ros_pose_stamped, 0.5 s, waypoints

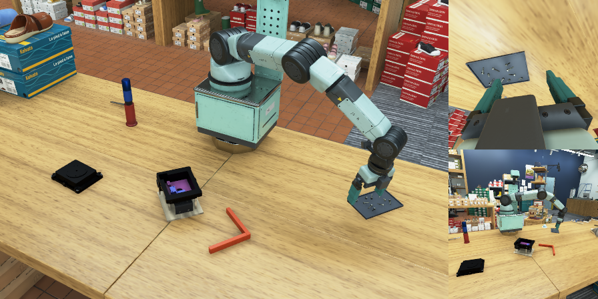R 177 535 69, -12 -16 -98, 80 -61 0, 94. Camera 1320 670 973, -72 -40 -57, -48 88 0
pose: {position: {x: 0.1768, y: 0.5352, z: 0.0689}, orientation: {x: 0.892, y: 0.442, z: -0.088, w: 0.046}}
gripper: {position: 0.0940}

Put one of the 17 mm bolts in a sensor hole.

pose: {position: {x: 0.1549, y: 0.5820, z: 0.0617}, orientation: {x: 0.890, y: 0.444, z: -0.093, w: 0.046}}
